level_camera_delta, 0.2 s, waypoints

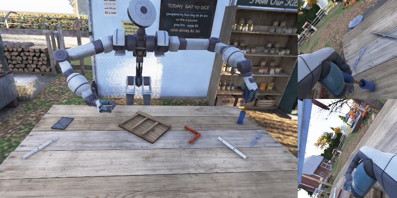R -207 588 1090, 99 -8 -9, -8 12 -99, 0, tips 24 50 133, 28 65 135, 9 55 82. L 781 529 1200, 15 98 9, -27 -5 96, 22, tips 22 -31 153, 33 -74 154, 9 -72 154. Base. Camera 750, 2 43 90, 100 -5 0

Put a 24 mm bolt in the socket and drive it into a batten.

R500500500t500503499i500498500m500500500 L499472498500500500485t502475493i498513495m499514493
